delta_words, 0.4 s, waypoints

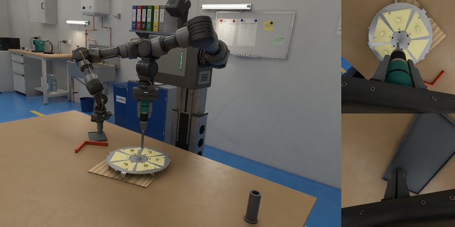R -385 578 1575, -1 100 0, -45 0 -89, 2. L -93 340 1188, -1 100 -1, -99 -1 -12, 36. Base. Camera 1353, 2 26 96, 100 -7 0

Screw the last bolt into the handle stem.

R up 12 tipaway 0 close 1 L left 6 up 3 away 5 cw 2 close 36 B500500500
